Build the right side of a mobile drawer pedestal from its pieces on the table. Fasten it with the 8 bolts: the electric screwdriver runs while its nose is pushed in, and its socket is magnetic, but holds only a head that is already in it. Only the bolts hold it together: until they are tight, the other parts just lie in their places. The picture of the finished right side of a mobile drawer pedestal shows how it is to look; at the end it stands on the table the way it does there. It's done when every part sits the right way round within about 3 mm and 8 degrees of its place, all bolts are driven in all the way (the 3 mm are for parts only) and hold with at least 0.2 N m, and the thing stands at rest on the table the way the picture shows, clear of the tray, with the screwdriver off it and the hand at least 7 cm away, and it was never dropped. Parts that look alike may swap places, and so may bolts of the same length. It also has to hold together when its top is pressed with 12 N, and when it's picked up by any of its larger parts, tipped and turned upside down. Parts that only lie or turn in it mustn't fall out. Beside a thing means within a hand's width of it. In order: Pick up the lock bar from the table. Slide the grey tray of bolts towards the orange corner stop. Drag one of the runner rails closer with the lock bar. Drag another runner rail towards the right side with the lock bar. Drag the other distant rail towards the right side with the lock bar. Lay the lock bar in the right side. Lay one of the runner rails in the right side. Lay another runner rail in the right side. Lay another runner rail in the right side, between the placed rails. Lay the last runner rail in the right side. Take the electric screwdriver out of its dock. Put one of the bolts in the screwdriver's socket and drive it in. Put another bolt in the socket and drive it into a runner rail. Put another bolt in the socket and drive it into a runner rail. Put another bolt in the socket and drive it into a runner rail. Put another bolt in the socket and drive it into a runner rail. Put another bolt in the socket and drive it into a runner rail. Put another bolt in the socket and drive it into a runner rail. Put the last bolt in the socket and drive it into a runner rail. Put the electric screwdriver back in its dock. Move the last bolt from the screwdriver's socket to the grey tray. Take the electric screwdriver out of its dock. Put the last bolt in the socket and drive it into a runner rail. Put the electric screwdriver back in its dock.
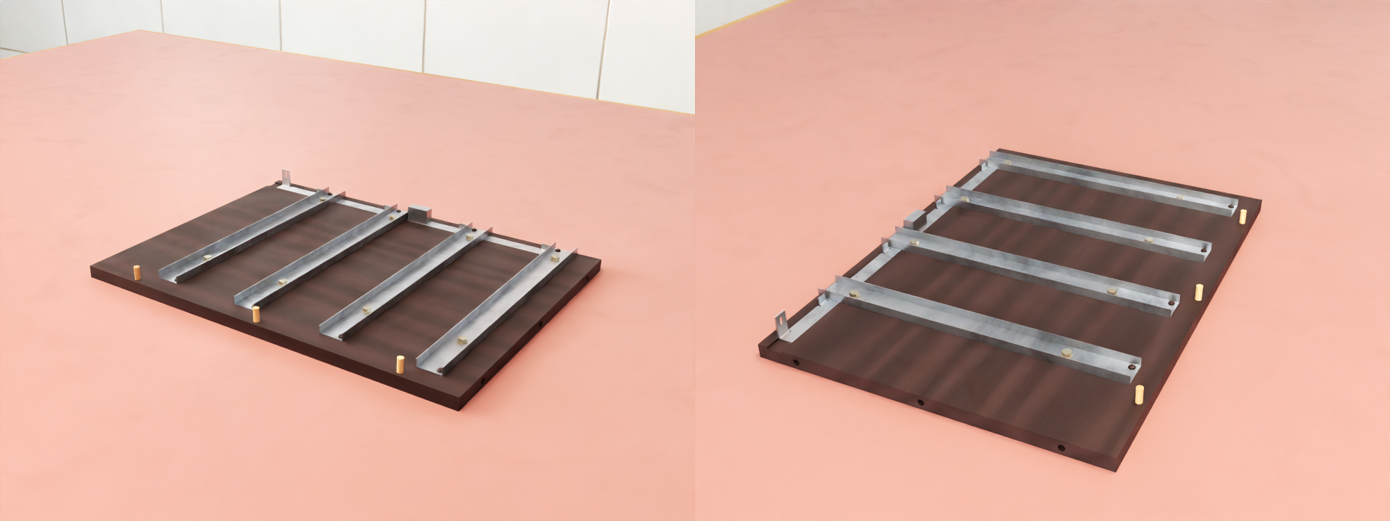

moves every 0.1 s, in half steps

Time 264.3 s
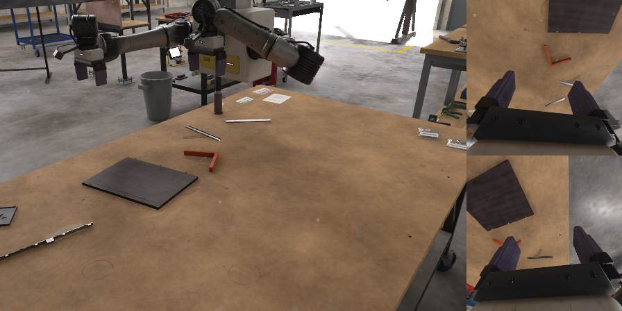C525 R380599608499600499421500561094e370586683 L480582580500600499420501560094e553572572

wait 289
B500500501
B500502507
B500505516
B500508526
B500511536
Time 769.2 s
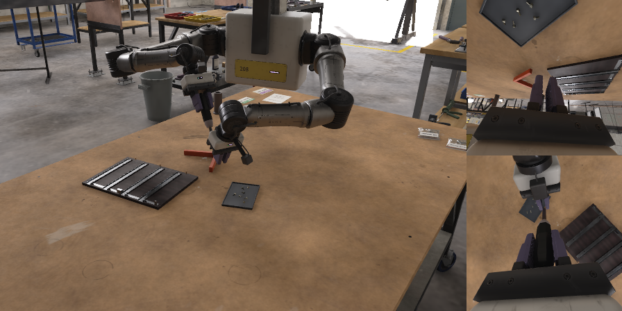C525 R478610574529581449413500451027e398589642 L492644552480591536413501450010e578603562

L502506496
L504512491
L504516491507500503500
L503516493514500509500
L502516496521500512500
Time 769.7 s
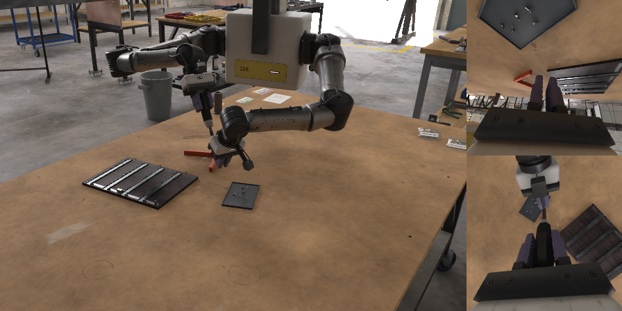C525 R478610574529581449413500451027e398589642 L493647551478589541413501450010e578605563

L501514498524500514500
L501516498526500515500
L501514498526500515500
L501510498523500513500
L500506500515500510500
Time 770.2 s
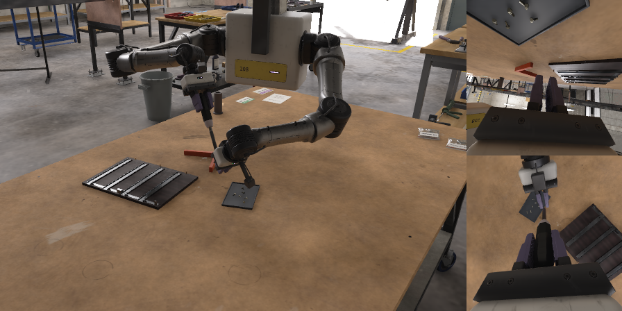C525 R478610574528581449413500451027e398589642 L493650550468575558413501451010e577612565

hold
L500502500502500501500
hold
hold
hold
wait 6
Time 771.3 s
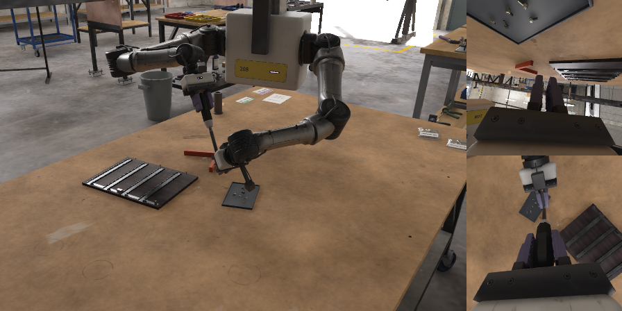C525 R478610574529581449413500451027e398589642 L493651551466572561413501451010e577613566

hold
hold
hold
hold
hold
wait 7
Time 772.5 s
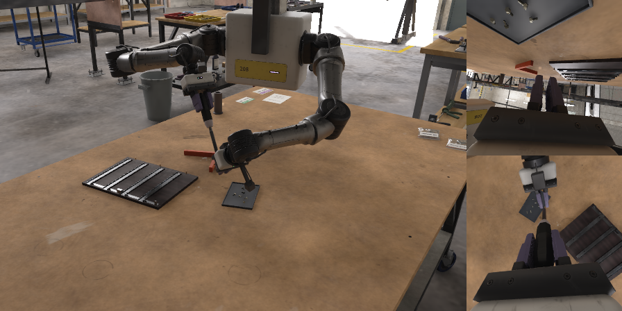C525 R478610574529581449413500451027e398589642 L493651551466572561413501451010e577613566

hold
hold
hold
hold
hold
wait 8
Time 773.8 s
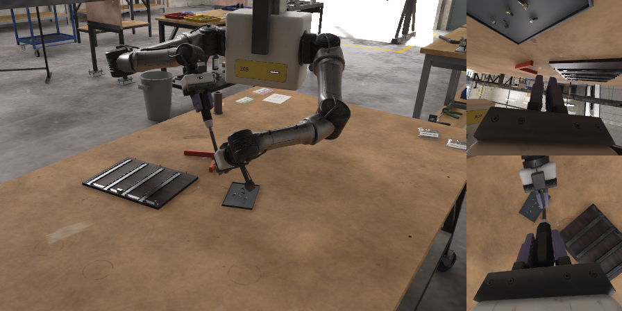C525 R478610574529581449413500451027e398589642 L493651551466572561413501451010e577613566

hold
hold
R496502498502500501500 L500500500499502502500
R488508497507500503500 L502502501496508503500
R475514492514500507500 L504504502490516506500e502492496
R459524489523500513500 L507508503482524509500
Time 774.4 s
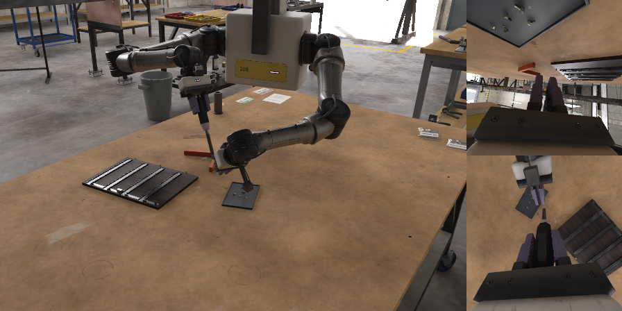C525 R475613573525586455413500451027e398589642 L494652551469573560409496458010e577613566

R442530487531500519500 L512510503475534515500
R427534485540500524500 L515514505469546518500
R419532483543500525500 L518514509464556520500
R423524485541500524500 L521514508462564519500
R436518489534500521500 L522514506462568519500
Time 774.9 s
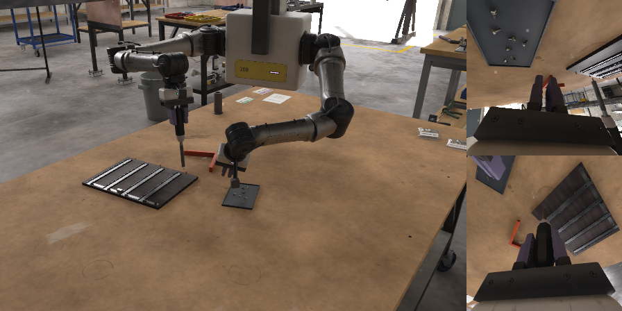C525 R458621570508599485413500451027e401585638 L497655552480584550403476501010e579612565

R454522493526500515500 L519514507464570518500e511488496
R473528496515500510500 L517512506467572517500
R487532498 L518510504470574517500
R498526499 L517508502472576513500
L516504503472576511500
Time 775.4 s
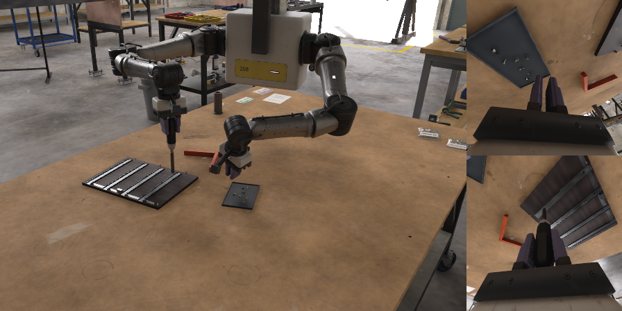C525 R451628569500600498413499451027e403586636 L502658552493594532431472566010e582609564

L513504502473576509500e503480493
L511506501477576507500
L509504500478578505500
L508504502481580502500
L506504501482580500500
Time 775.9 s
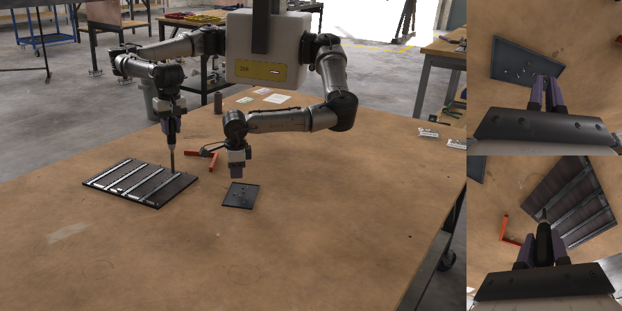C525 R451628569500600498413499451027e403586636 L504659553504599511500489599010e582605563

L506506501483578498500
L504506502484576497500e496480494
R500498500502500501500 L504508502487572496500
L502510501489562495500
L502514501491550496500
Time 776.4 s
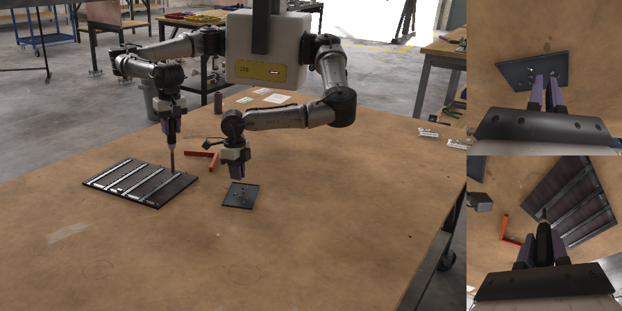C525 R451628569500600499413499451027e403586635 L504661554509599495555499583010e581601561

L499520502493536497500
L499528502496518498500
L500528500
L500516500500500500500
hold
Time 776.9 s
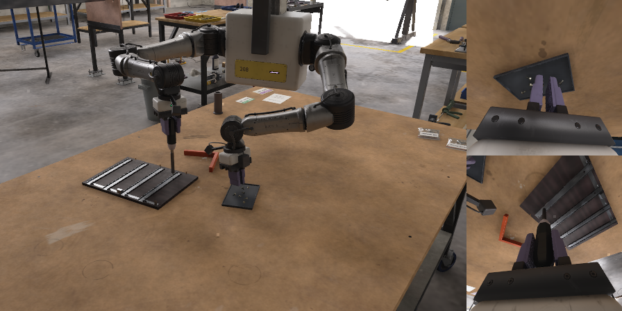C525 R451628569500600499413499451027e403586635 L504666554509599490568501573010e581603562

hold
hold
hold
hold
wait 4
R500500500
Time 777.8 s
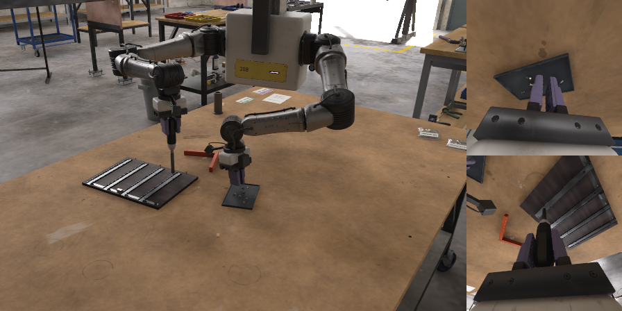C525 R451628569500600499413499451027e403586635 L504666554510599490568501573010e581603562

R496508503
R494514508
R494516508
R497512505
R499508502
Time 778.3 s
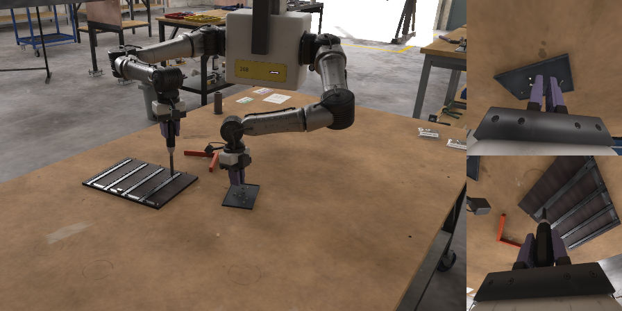C525 R450631570500600499413499451027e402588637 L504666554510599490568501573010e581603562

R500506500 L501500498
R500506500
R500506500
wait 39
R500500500
R500502500
hold
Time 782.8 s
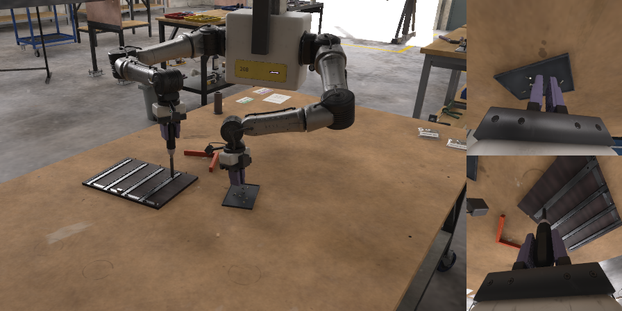C525 R450633570500600499413499451027e402589637 L504666554510599490568501573010e581603562

R500502500
hold
R500504500
hold
hold
R500502500
hold
hold
R500504500
hold
hold
hold
R500502500
hold
hold
hold
hold
hold
hold
hold
R500502500
hold
hold
hold
R500500500
hold
R500502500
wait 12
Re530624503
hold
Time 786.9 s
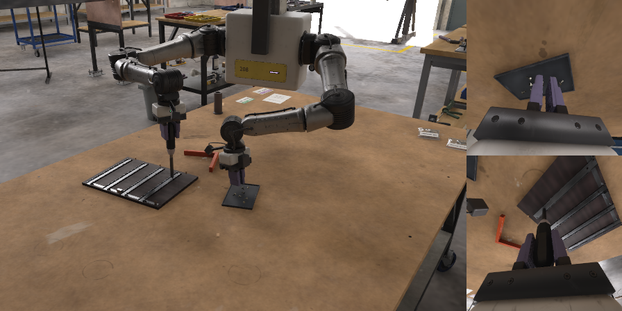C525 R451633570500600498413499450027e403594637 L504666554509599490568501573010e581603562

hold
R497504501
hold
R498502499
hold
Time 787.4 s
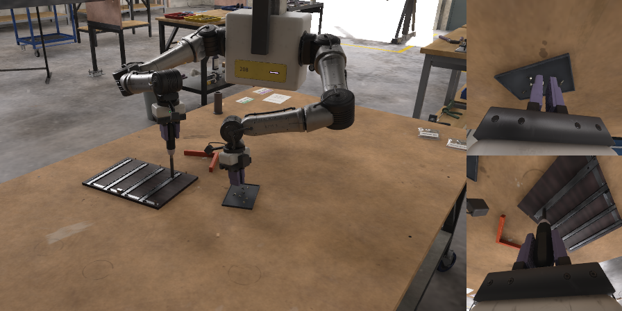C525 R450633570501600499413500451027e406604637 L504666554509599490568501573010e581603562

R502502501
hold
hold
hold
R499502502
R499504502
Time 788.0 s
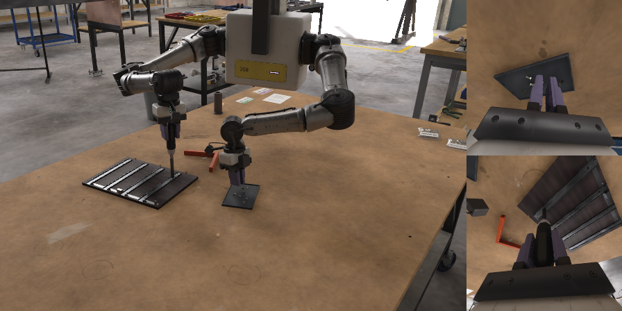C525 R450633570500600498413500451027e406604637 L504666554510599490568501573010e581603562

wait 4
R498504499
hold
R500502500
hold
hold
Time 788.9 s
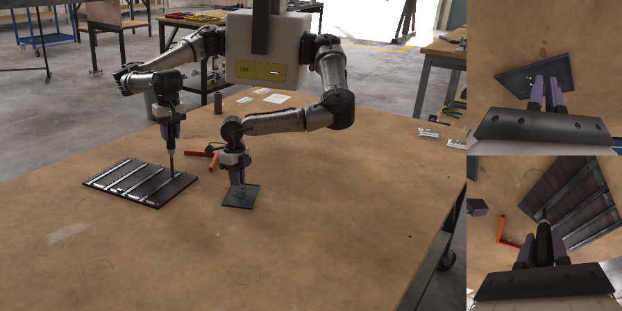C525 R450633570500600499413500451027e406604637 L504666554510599490568501573010e581603562

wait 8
R500504500
hold
hold
hold
hold
R499502502
hold
hold
R500502500
hold
hold
hold
hold
hold
hold
R498502499
R498504499
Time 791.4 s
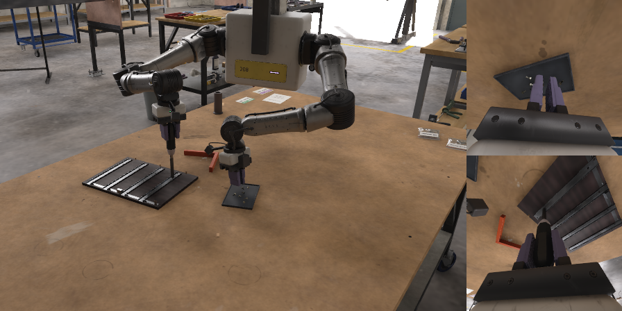C525 R450633570501600499413500451027e406604637 L504666554510599490568501573010e581603562

hold
R500502500
R502502501
hold
R501504503
hold
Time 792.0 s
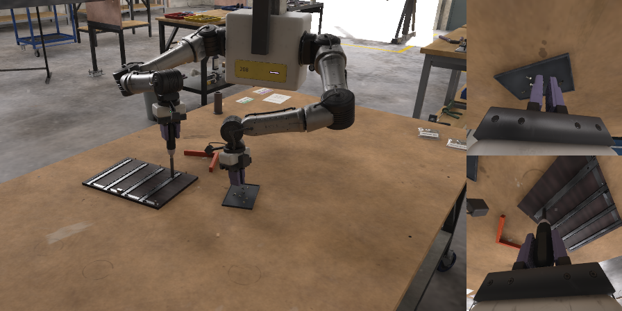C525 R450633570500600499413499451027e406604637 L504666554510599490568501573010e581603562

R498504504
hold
R497502501
hold
R497504501
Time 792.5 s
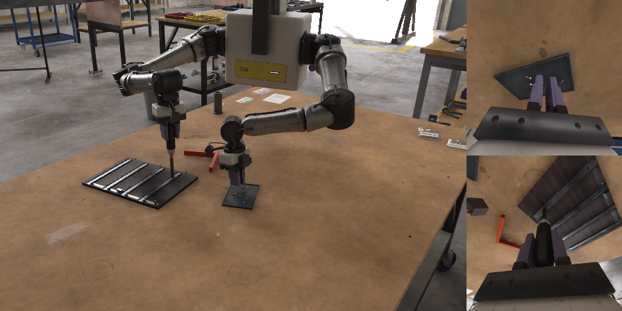C525 R450633570501600498413500451027e405605638 L504666554510599490568501573010e581603562

R498504499
R498502499
hold
R499504502
hold
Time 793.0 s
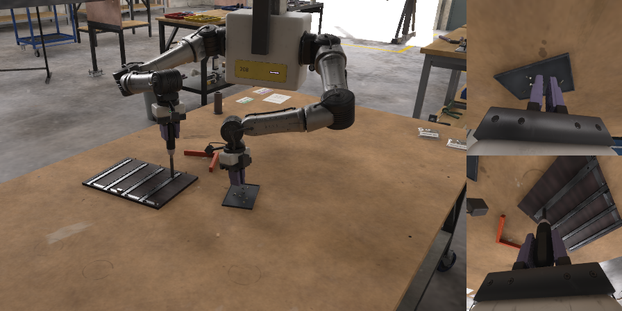C525 R450633570501600499413500451027e405605637 L504666554510599490568501573010e581603562

hold
hold
R500504500
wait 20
R497504501
hold
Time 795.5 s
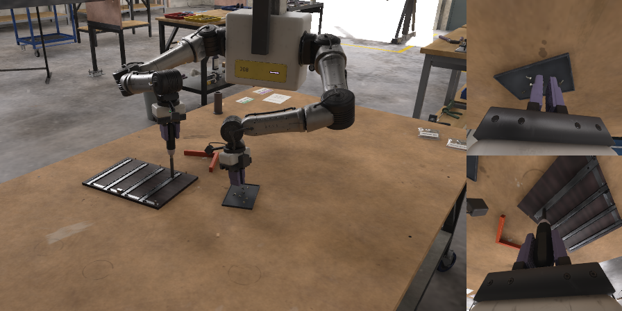C525 R450633570501600499413500451027e406605637 L504666554510599490568501573010e581603562

R498504499
hold
R500504500
R502502501
R501502503
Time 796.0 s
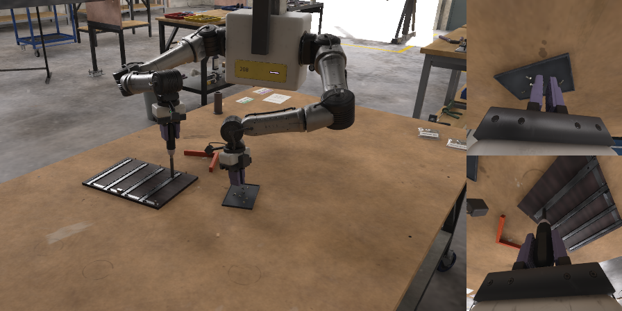C525 R450633570501600499413500451027e406605637 L504666554510599490568501573010e581603562

hold
R498504504
R498504504
hold
R496502503
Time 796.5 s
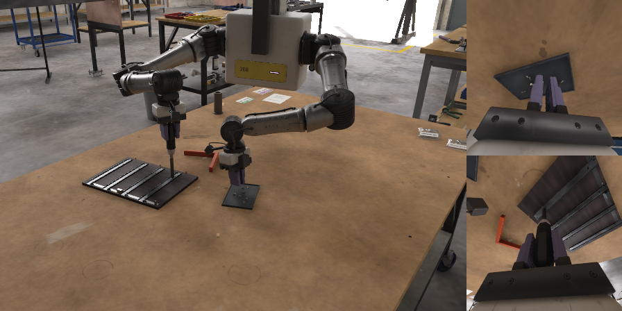C525 R450633570501600498413500451027e405605638 L504666554510599490568501573010e581603562

R496504500
hold
hold
R498502499
hold
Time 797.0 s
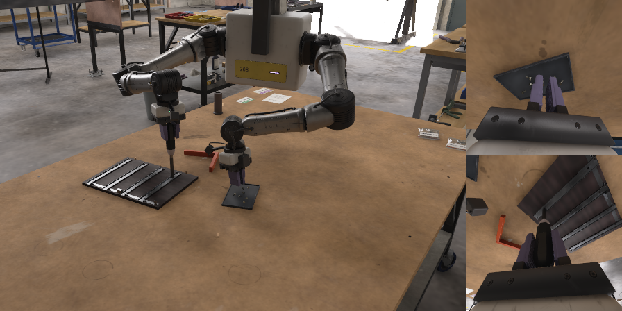C525 R450633570501600498413500451027e405605638 L504666554510599490568501573010e581603562

R500502500
R499504502
hold
hold
hold
hold
hold
hold
R499502502
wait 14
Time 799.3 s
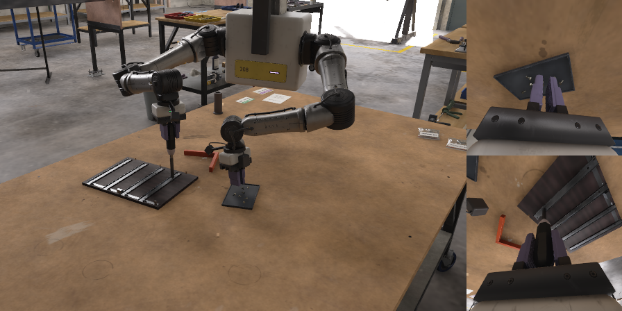C525 R450633570501600498413500451027e405605638 L504666554510599490568501573010e581603562

Re530562497
R497504501
hold
R496502498
R496502498
